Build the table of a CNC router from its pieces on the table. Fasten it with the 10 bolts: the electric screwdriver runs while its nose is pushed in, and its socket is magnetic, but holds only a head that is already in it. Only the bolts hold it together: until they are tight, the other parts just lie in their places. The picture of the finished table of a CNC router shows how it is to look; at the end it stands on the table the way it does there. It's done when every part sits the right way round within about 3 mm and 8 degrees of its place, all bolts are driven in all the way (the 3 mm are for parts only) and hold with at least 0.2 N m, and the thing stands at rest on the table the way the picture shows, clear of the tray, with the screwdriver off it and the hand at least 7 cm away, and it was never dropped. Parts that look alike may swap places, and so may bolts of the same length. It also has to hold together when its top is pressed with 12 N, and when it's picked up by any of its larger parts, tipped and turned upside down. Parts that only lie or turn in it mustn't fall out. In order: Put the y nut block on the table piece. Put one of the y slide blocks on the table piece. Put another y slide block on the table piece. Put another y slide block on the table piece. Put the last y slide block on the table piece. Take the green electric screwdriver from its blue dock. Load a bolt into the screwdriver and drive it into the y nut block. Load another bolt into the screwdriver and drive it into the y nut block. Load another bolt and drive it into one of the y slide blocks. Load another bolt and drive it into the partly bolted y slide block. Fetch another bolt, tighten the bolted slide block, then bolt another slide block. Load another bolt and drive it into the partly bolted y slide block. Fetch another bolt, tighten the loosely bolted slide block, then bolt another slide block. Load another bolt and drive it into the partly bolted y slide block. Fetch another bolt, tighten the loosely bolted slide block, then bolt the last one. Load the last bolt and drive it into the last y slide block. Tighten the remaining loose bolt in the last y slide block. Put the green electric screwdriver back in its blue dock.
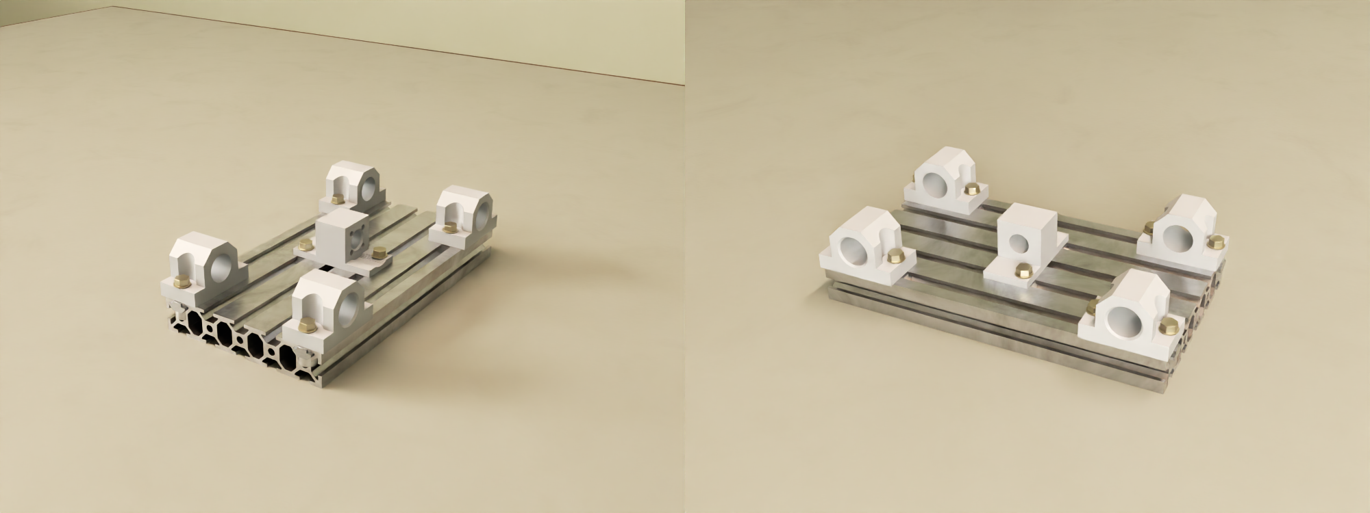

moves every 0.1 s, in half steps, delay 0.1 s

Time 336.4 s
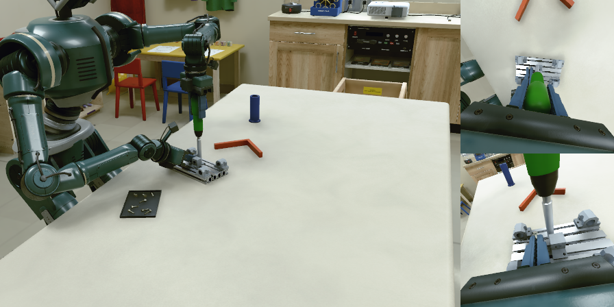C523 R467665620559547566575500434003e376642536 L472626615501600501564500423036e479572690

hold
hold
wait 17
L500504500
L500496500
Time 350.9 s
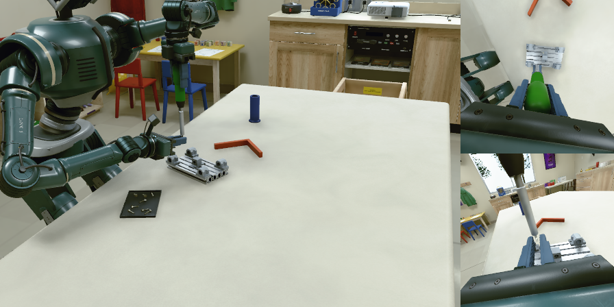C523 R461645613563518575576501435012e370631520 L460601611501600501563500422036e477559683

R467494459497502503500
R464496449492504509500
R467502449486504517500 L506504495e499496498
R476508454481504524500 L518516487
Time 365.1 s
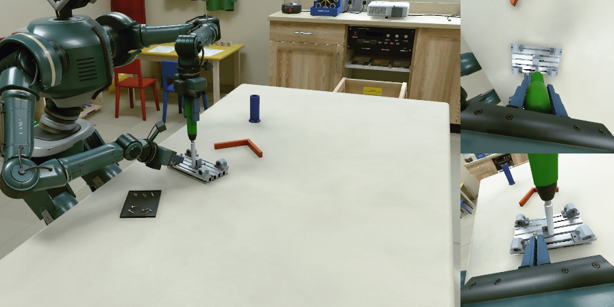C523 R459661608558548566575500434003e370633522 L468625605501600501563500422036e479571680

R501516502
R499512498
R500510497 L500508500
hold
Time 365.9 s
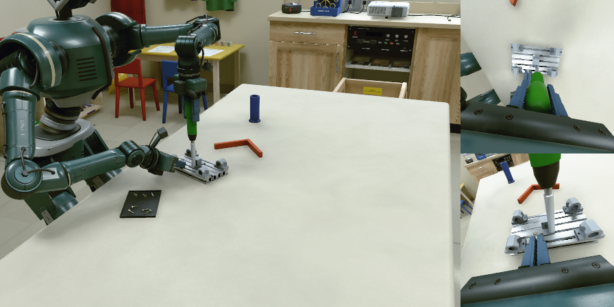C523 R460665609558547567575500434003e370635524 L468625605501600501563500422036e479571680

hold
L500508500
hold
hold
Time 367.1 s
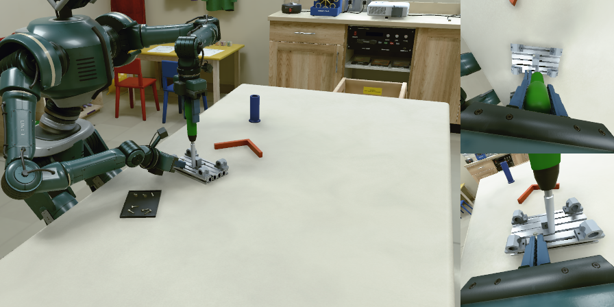C523 R460665609558547567575500434003e370635524 L468626605501600500563500422036e479572680

L500508500
hold
hold
hold
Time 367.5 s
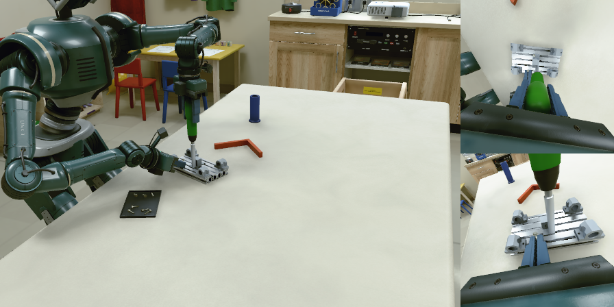C523 R460665609558547567575500434003e370635524 L468626605501600500563500423036e479572680

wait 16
L500506500
L500500500
L500490500
L500484500
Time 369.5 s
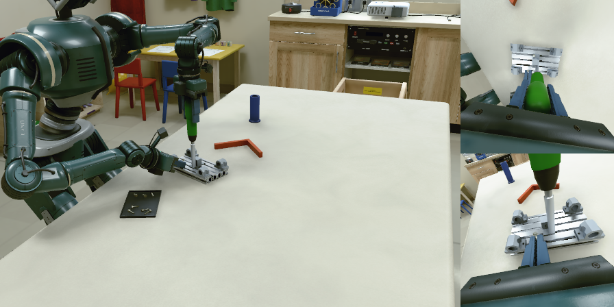C523 R460665609558547567575500434003e370635524 L468626605501600500563500422036e479571680

L500478500
L500468500
L499462498
R499492498 L499444498e496466498
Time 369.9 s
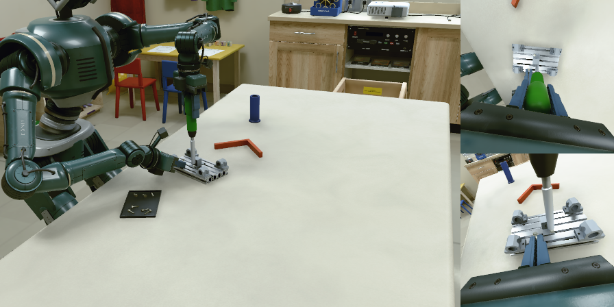C523 R460665609558547567575500434003e370635524 L468622605501600501563500422036e479570680

R497472497498500501500 L496428498
R491458489508498493500 L481424493
R482458479517494486500 L458430486
R480468480518492484500 L454452484
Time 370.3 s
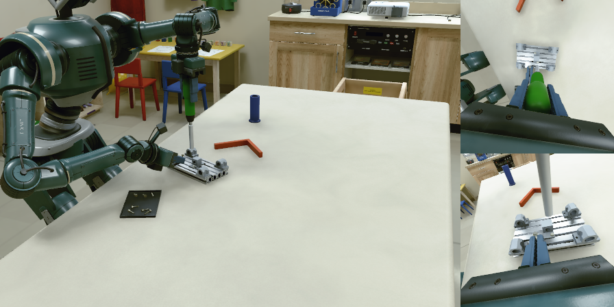C523 R459660608558545567576500434003e369633522 L466608605500600500563500422036e477562679

R486478481515494487500e503448455 L464478489
R490488482513496491500e498464470 L472492492e494488487
R491490481512496492500 L474492491
R490484485512496489500e463516509 L472492490
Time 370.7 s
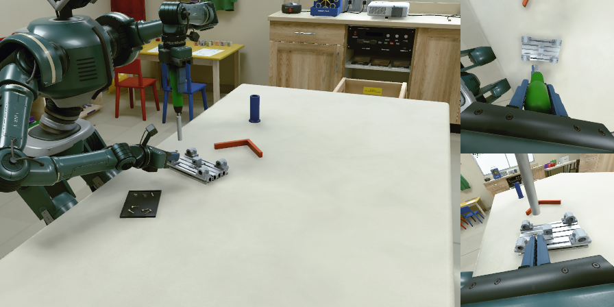C523 R456655603559531575578501438003e367623513 L458601602501600501563500422036e476558674

R488480486515496487500 L475494490
R493478495514496488500 L483496493
R504482507508498493500 L492498497
R508488512
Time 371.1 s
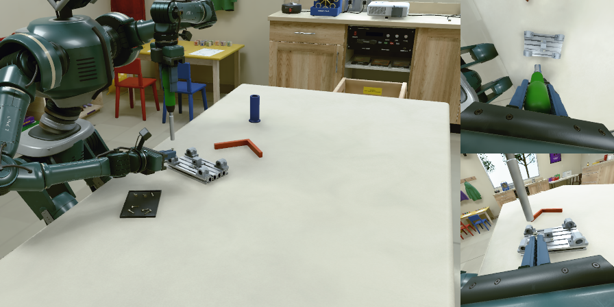C523 R454651601559519579580501440003e359628517 L453600600501600501563500422036e475557671

hold
R501498502
hold
hold
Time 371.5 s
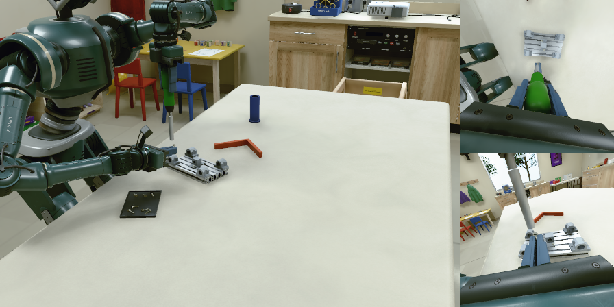C523 R455650602558518579580501440003e360629517 L453600600501600501563500422036e475557671

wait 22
R496498498
R493492495500502500500
R493488495500504500500
R496488498
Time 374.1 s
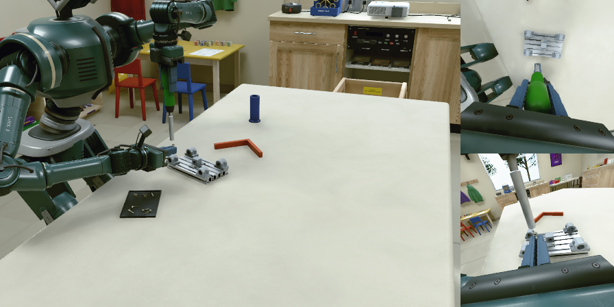C523 R454649602559518579580501440003e360628517 L453600600501600501563500422036e475557671

R497490500
R500488500
R500488500
R498490501e506490492
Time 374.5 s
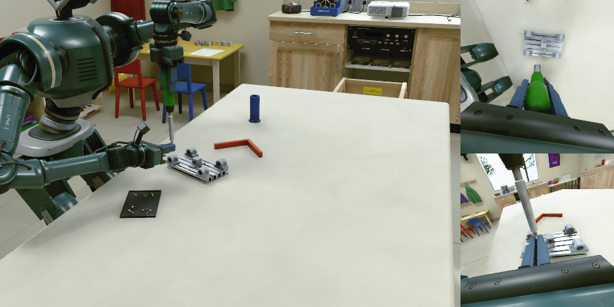C523 R454646601560518578579501439003e360626515 L453600600501600501563500422036e475557671

R498494501500494500500
R500496500500484500500
R501496502502476499500
R501498502502472499500
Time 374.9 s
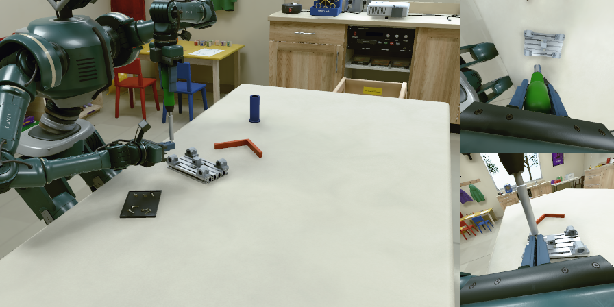C523 R454645601555519581583501444003e361625514 L453600600501600500563500422036e475557671

R500500500500478500500
R500500500500490500500
hold
hold
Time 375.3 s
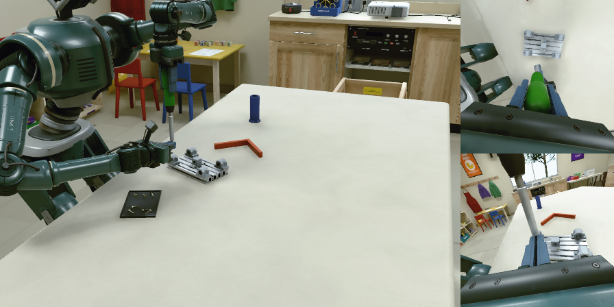C523 R454645601543518589590501456003e364628516 L453600600501600501563500422036e475557671

hold
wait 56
R500500500500500500514
R500500500500500500507
hold
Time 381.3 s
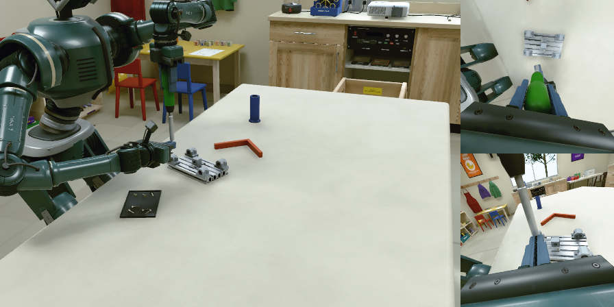C523 R454645602543518589590501456007e364628516 L453600600501600501563500422036e475557671

hold
R499500498
R491498484
R483494465
R476494454492496499500
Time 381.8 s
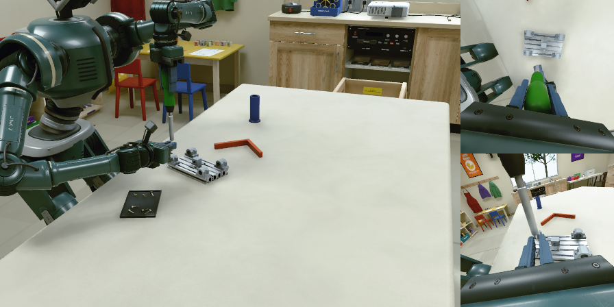C523 R453645601543517589590501456010e363627516 L453600600501600501563500422036e475557671

R475500453482490500500 L498498501
R483504462474486501500 L500508516
R487510476470484502500 L502520533
R491512484466484500500 L504534547
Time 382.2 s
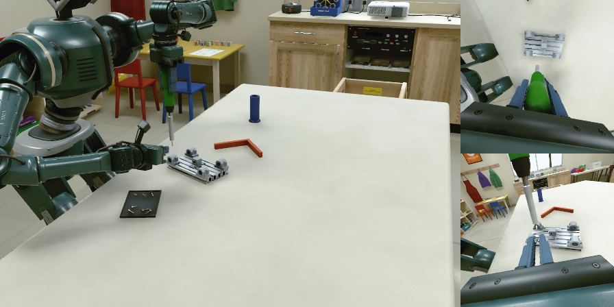C523 R448645590537528588592496462010e360620511 L453601601501600501563500422036e475557672

R493512482464484502500 L502546554
R493512482464482502500 L500552543
R493512482466482500500 L500550521e506522522
R491512481466482500500 L501538507
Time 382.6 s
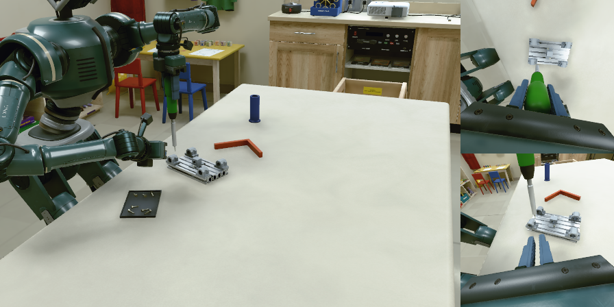C523 R447647586526550582596488476010e365614507 L453611611501600500563500422036e478563682

R493510480466484500500 L501524502
R491510481464484502500 L500512500
R493510480464482502500 L500506500
R493510480467482502500
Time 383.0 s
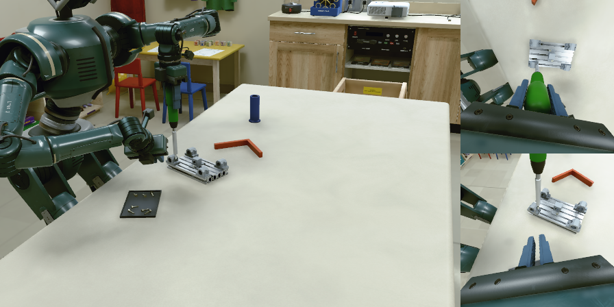C523 R445650582517570569598484492010e371609506 L454617612501600501563500422036e478566683

R494510478467484502500 L500502500
R493510480466484500500
R494510478464482502500 L500502500
R494508478464482502500
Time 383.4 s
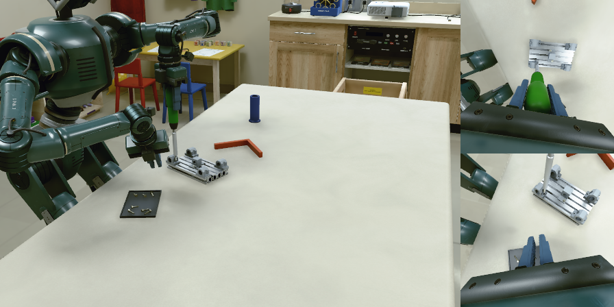C523 R444652576509586551599485509010e377607506 L454618612501600501563500422036e478566683

R494508478466484500500 L500502500
R493508477466484500500
R495508476466482500500e534482505
R496506477466482500500
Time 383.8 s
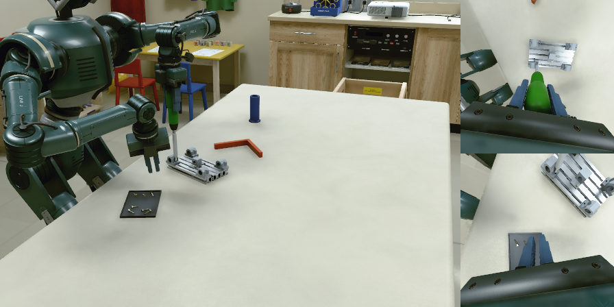C523 R443654571503596528596490524010e384605507 L454619612501600501563500422036e478567683

R496508477466484500500
R496528480472486501500
R495550486480490501500
R496554493489494502500
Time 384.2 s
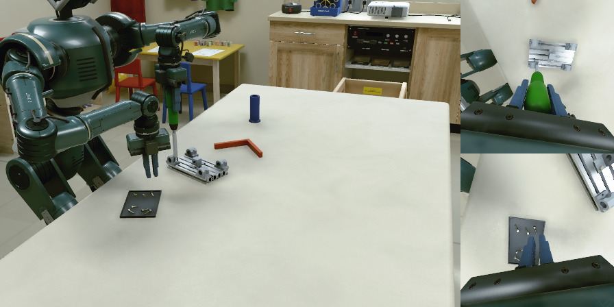C523 R442656566501600504593497538010e391602509 L454619612501600501563500422036e478567683

R500540497
R500522500
hold
hold
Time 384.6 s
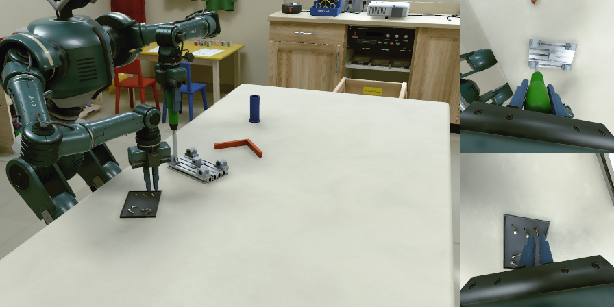C523 R442665565500600499592500540010e391606511 L454619612501600501563500422036e478567683

R500500500
hold
hold
hold
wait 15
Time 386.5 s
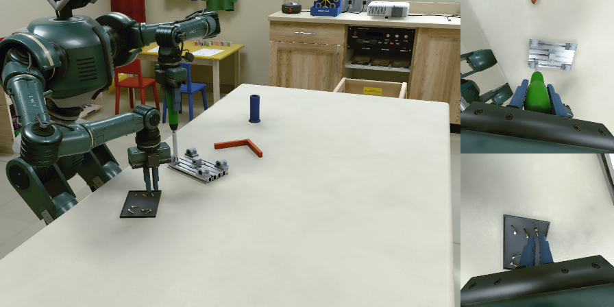C523 R442665565500600499592500540010e391606511 L454619612501600501563500422036e478567683

hold
hold
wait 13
R500502500
R500508500 L500500500
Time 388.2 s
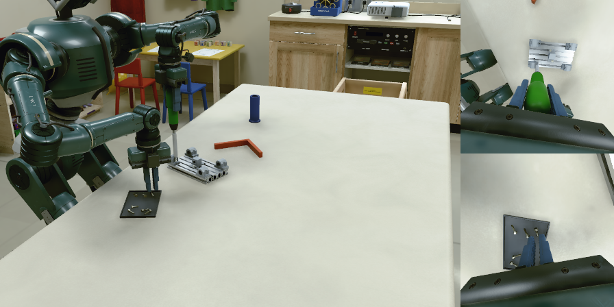C523 R442665565500600499592500540010e391606511 L454619612501600501563500422036e478567683

R500516500 L500502500
R498518501 L500504500
R498518501 L500504500
R500516500 L500504500
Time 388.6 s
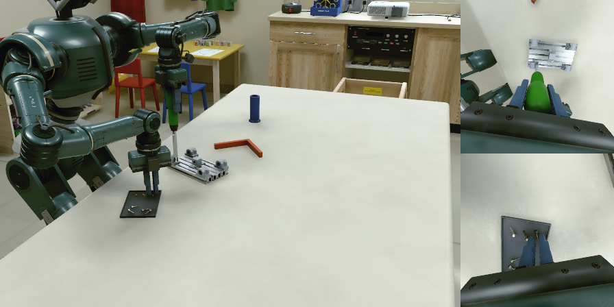C523 R442669565500600499592500540010e391607511 L454620612501600501563500422036e478567683

R500514500 L500502500
L500502500
L500502500
hold
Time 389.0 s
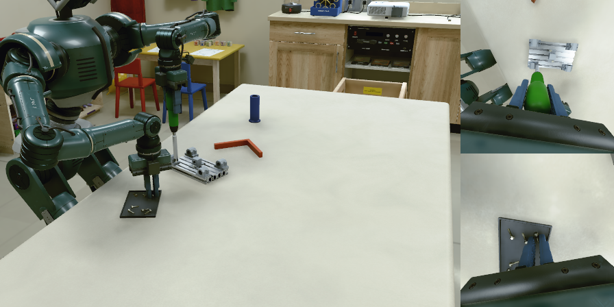C523 R442671565500600499592500540010e391608511 L454621612501600501563500422036e478568683

hold
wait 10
R500500500500500500490 L500500500
L500502500
L501504502
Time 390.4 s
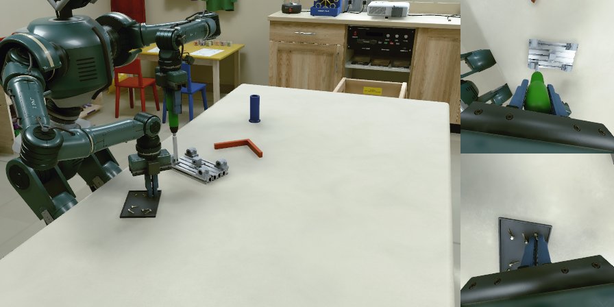C523 R442671565500600499592500540004e391608511 L454621612501600501563500422036e478568683

hold
L498502501
L497502500
L499502498
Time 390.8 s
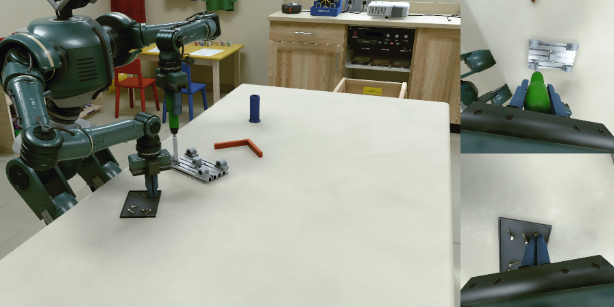C523 R442671565500600499592500540003e391608511 L454622612501600501563500422036e478568683

L500502500
hold
hold
L500500500
hold
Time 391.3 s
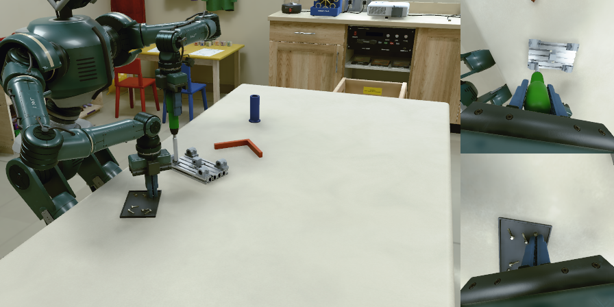C523 R442671565500600499592500540003e391608511 L454623612501600501563500422036e479569683

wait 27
R500486500 L500502500
R500464500 L498504501
R505446506504504499500 L498508501
R510436515511508501500 L498510501
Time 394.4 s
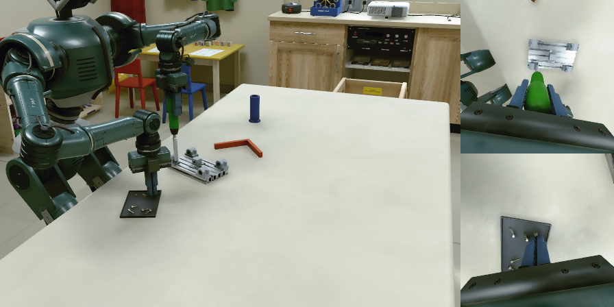C523 R442669565500600499592500540003e391607511 L454623612501600501563500422036e478569683

R518448527520512501500 L500508500
R524472537527516500500
R527490543533520501500
R527494543533522501500 L500508500
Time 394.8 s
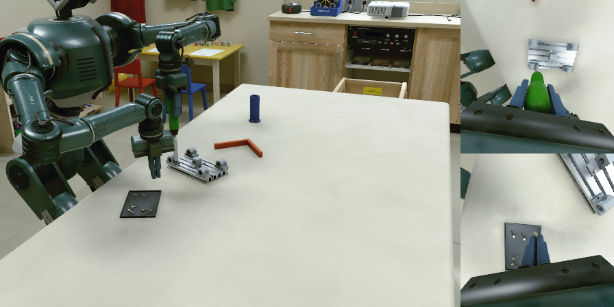C523 R445657570501599513595495532003e392605511 L454623612501600500563500422036e479569683

R528492542531520499500
R528492542531520499500
R530490540534522500500
R530490540534522500500
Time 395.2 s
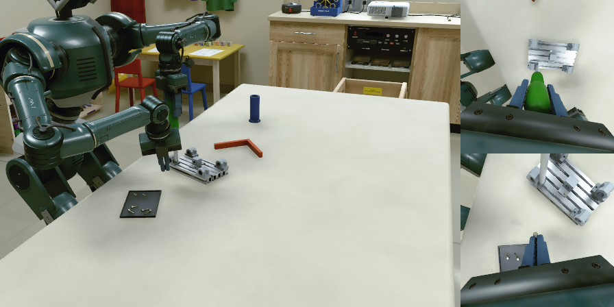C523 R451656580504593536598490515003e392608512 L454623612501600501563500422036e479569683

R527490540531520499500
R528488542531520499500
R530488540534520500500
R529490539534520500500 L500508500
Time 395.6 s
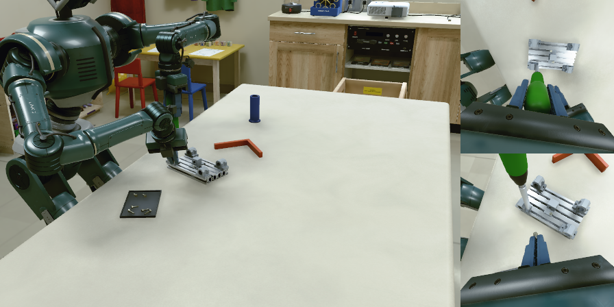C523 R456654588510584554599489499003e391613514 L454624612501600501563500422036e479569683

R530490540531522499500
R531488539531522499500
R530486538533520501500
R530488538533520501500
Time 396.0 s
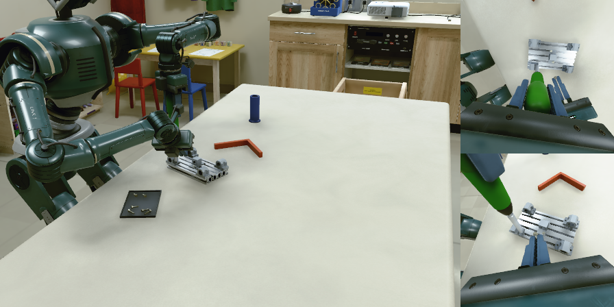C523 R463651599521566572597493479003e389620518 L454624612501600501563500422036e479570683

R529500539528518499500
R527518540523514499500
R522532534516510500500 L500508500
R514538528
